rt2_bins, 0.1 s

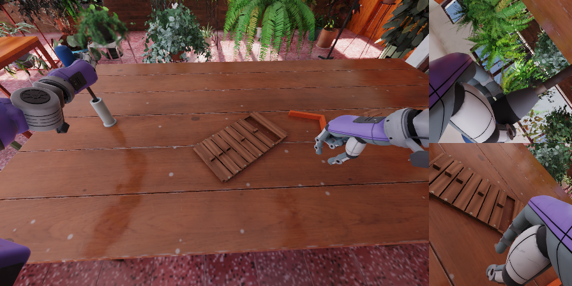R 483 -197 133, 0 0 -100, 71 71 0, 9, tips 15 30 124, 15 64 125, 7 44 74, -10 40 66. L 568 533 232, 57 82 1, -82 57 2, 30, tips 16 -26 124, 21 -71 125, 4 -71 124, -12 -71 122. Base. Head 13 50. Camera 182 17 471, 63 14 -77, 22 -97 0

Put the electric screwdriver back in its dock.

0 128 128 128 128 128 128 232 128 128 128 128 128 128 128 128 128 128 128 128 128 128 124 128 128 128 215 128 128 128 128 128 128 128 128 128 128 128 128 128 128 128 128 128
